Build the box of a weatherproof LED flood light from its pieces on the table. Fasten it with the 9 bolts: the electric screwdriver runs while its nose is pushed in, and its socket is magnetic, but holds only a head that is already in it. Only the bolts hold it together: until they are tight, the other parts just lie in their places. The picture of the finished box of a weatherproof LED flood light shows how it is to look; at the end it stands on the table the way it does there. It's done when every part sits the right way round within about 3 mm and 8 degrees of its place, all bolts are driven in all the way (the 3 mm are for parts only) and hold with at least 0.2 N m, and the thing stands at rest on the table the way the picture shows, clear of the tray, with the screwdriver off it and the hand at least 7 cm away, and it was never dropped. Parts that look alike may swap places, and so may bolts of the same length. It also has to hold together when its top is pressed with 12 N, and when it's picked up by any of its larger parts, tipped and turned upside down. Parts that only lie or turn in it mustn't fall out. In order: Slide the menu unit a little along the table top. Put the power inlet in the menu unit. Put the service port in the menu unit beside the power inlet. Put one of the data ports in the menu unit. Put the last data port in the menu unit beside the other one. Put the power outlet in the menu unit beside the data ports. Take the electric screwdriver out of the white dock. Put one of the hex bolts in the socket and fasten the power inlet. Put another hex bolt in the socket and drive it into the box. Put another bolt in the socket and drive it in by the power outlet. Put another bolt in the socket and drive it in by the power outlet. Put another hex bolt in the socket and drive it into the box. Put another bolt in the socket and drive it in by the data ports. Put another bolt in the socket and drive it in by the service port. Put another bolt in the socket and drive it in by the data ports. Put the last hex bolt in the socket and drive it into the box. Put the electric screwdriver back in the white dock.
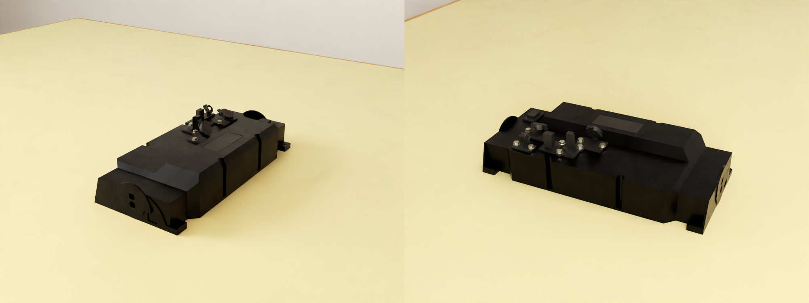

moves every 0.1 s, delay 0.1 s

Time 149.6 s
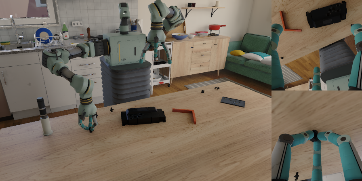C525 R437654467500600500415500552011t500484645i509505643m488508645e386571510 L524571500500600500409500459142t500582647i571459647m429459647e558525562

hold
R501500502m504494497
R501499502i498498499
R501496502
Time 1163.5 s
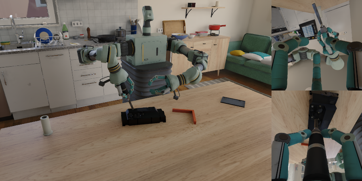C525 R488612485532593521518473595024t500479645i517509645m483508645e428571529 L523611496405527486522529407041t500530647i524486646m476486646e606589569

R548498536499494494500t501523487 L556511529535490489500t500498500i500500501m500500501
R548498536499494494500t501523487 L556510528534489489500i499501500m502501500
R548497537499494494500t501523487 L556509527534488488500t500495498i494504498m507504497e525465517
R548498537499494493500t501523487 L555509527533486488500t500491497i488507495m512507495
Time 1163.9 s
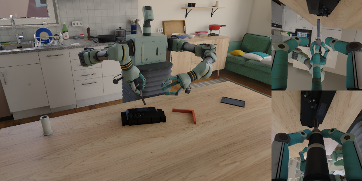C525 R504612496536591522509474596024t500479645i517509645m483508645e430575528 L543616505411544489538559429040t500528646i524486646m476486647e621579576

R548498537498494493500t501523487 L555509527532485488500t500491497m511507496
R547498537498494494500t501523487 L555510528531483487500i493504498m507504498
R547497536498494494500t501523487 L555510528531482487500t500495499i495503499m505503499
R547497535498494494500t501523487 L555509528530481486500t500496499i496503499m504502499
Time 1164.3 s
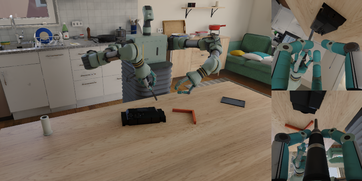C525 R521612509541588522500475597024t500479645i517509645m483508645e434579526 L562620514420560493558573464017t500519643i514492642m487493642e629568583

R547498534498495493500t501523487 L555510527529480486500t500497500
R547498534498495494500t501523487 L555509526528479486500t500498500i498501500m502501500
R547497535498495494500t501523487 L555509526527478486500t500497500i497501500m503502500e511489515
R547497536498494494500t501523487 L555509527526477485500t500497500i497501500e515497517
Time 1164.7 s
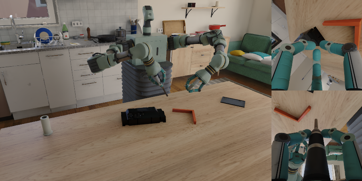C525 R537612520546586523492478597024t500479645i517509645m483508645e443582522 L581625523432573498573568505010t500515643i510494642m490494642e634558589

R547499536498494493500t501523487 L556509528525476485500t500497500e518503519
R546500536498495493500t501523487 L555510528523475484500i498501500m502501500e516502518
R543501534498495494500t501523487 L555511527522474484500t500497499i497502499m503502499e515504516
R535500528498496495500t501523487 L553512527521473483500t500497499i497502499m504502499e513505515
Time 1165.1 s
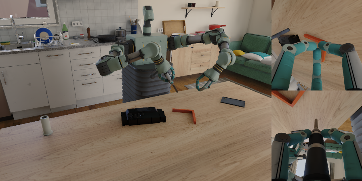C525 R553612532551583524484481597023t500479645i517509645m483508645e455585519 L601629532446584503576547545004t500512643i508495642m493496642e640556597

R525500520t501523487 L553511526520472483500t500497500m503501499e512506514
R514500512499499498500t501523487 L552512526519472482500t500499501i498501500m502500500e511506513
R506499506t501523487 L551511526518472482500t500498500i496502499m504501499e510506511
Rt501523487 L551511526516471481500t500497499m504502498e510508511
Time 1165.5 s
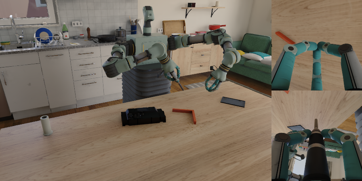C525 R562612538553581524481483597023t500479645i517509645m483508645e465587518 L620633541462592509562519576001t500510643i507497642m493497642e645558603

Rt501523487 L552512526515470481500t500497499m504502498
Rt501523487 L553512526513470480500i496501499m503502499e509509511
Rt501523487 L554511525512470480500t500497499i495502498m505502498
Rt501523487 L552511524510471480500t500496499e508511510
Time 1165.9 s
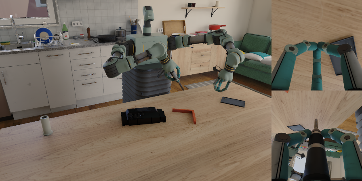C525 R562612539553581524481483597023t500479645i517509645m483508645e465588518 L639638550479597515533493594000t500509643i506497643m493497643e649559608

Rt501523487 L550511524508471480500i494503497m506503497e507513509
Rt501523487 L540509520506476483500m506503497e507516508
Rt501523487 L530506515504482487500t500496498m507503497
Rt501523487 L517502509502490492500t500495498i494503497
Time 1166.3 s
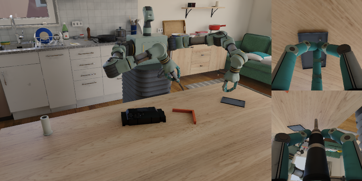C525 R562613539553581524481483597023t500479645i517509645m483508645e465588518 L656642558494598520498480598000t500509644i506497643m494497643e652563613

Rt501523487 L507501505501495496500i493503497
Rt501523487
Rt501523487 Li493504496m507504496
Rt501523487 Lt500495498i493504496
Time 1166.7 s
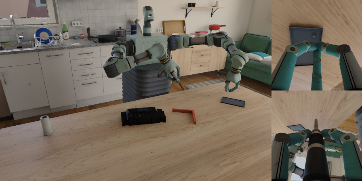C525 R562612539553581524481484597023t500479645i517509645m483508645e465588518 L659643559498598521490479597000t500508644i506497644m494497644e653564614

Rt501523487 Lm508504496
Rt501523487 L499498501i492504496
Rt501523487 Lt500494497
Rt501523487
Rt501523487
Rt501523487
Rt501523487
Rt501523487
Rt501523487
Rt501523487
Rt501523487
Rt501523487
Rt501523487
Rt501523487
Rt501523487
Rt501523487
Rt501523487
Rt501523487
Rt501523487m520485486
Rt501523487
Rt501523487
Rt501523487
Rt501523487
Rt501523487
Rt501523487
Rt501523487
Rt501523487
Rt501523487
Rt501523487
Rt501523487
Rt501523487
Rt501523487
Rt501523487
Rt501523487
Rt501523487
Rt501523487
Rt501523487
Rt501523487
Rt501523487
Rt501523487
Rt501523487
Rt501523487 L498500501t500503502i504497503m496497503
Rt501523487 L498504503
Rt501523487 L497512505i503498502m497498502
Rt501523487 L497520508
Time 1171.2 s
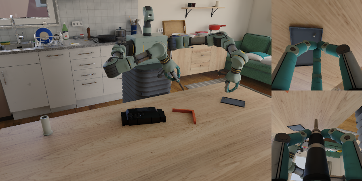C525 R562612539553581524481483597023t500479645i517509645m483508645e465588518 L659643559498598521491479597003t500510646i508496646m492496646e653564614

Rt501523487 L496526509
Rt501523487 L497526510
Rt501523487 L497522508
Rt501523487 L498516506
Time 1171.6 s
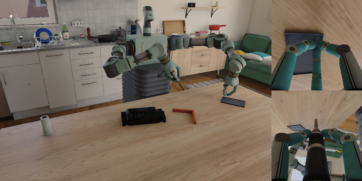C525 R562612539553581524481483597023t500479645i517509645m483508645e465588518 L658650561498598521491479597005t500511647i509495647m491495647e654569616

Rt501523487m520486486 L498510504
Rt501523487 L499506503
Rt501523487 L499503502
Rt501523487
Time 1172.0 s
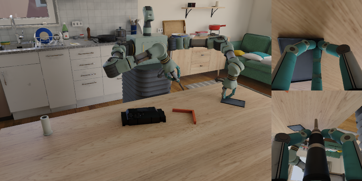C525 R562612539553581524481483597023t500479645i517509645m483508645e465588518 L658657563498598521491479597005t500511647i509495646m491495646e655572616

Rt501523487 Lm499499500
Rt501523487 Li501499501
Rt501523487 Lm499498501
Rt501523487
Rt501523487
Rt501523487 Li502498501
Rt501523487
Rt501523487 L499500501m499498501
Rt501523487
Rt501523487 Lm498497502
Rt501523487i476481482 L499500500i502498502
Rt501523487 L499500499
Rt501523488 L499501498
Rt501523488 L499501497i502497502
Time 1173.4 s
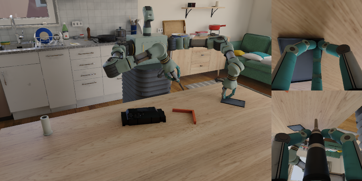C525 R562612539553581524481484597023t500479645i517509645m483508645e465588518 L658657563498598521491479597005t500511647i509495646m491495646e655572616

Rt501523488
Rt501523488 Lt500495500i497500501m503500501
Rt501523488 L499501499i496501501m504501501
Rt501523488 Lt500495500i495501500m504501500
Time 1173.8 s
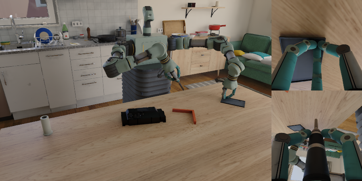C525 R562612539553581524481484597023t500479645i517509645m483508645e465588518 L658657562498598521491479597003t500510647i508497646m491496646e655572615

Rt501523488 Lt500497499i496500499m503501499
Rt501523488 Lt500490495i489504494m511504494
Rt501523487 Lt500484491i482508488m517509488
Rt501523487 Lt500481489i479511485m521511485
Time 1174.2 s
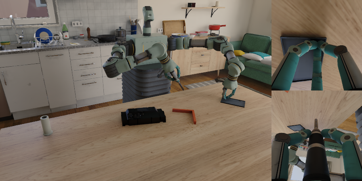C525 R562612539553581524481483597023t500479645i517509645m483508645e465588518 L658657562498598521491479597000t500508648i506498647m494498647e654572615

Rt501523488i475482482
Rt501523488m520485486
Rt501523488 L500499502
Rt501523488 L500497502
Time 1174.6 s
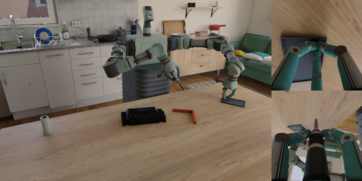C525 R562612539553581524481483597023t500479645i517509645m483508645e465588518 L658657562498598521491479597000t500507647i504498646m496497646e654572615

Rt501523488 L500495501
Rt501523488 L499490500
Rt501523488 L497481500500501500500
Rt501523487 L494472500499503501500
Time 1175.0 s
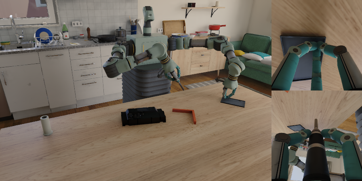C525 R563612539553581524481483597023t500479645i517509645m483508645e465588518 L658655562498598521491479597000t500507647i504497646m496497646e654572615

Rt501523487 L485469501497507504500
Rt501523488 L473471500494513508500
Rt501523488 L459480498490520513500
Rt501523488 L450488496487525516500
